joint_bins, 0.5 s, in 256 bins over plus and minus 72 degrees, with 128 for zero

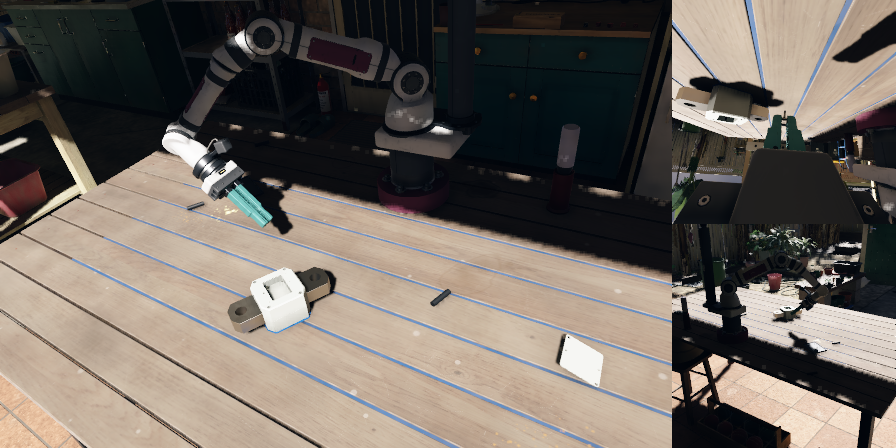R joints 49 58 77 -4 105 -5, 322 -184 92, -1 76 -65, -100 0 1, 6. Camera 872 454 650, -63 -51 -59, -54 83 -14

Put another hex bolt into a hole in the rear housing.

112 148 109 139 159 119 11
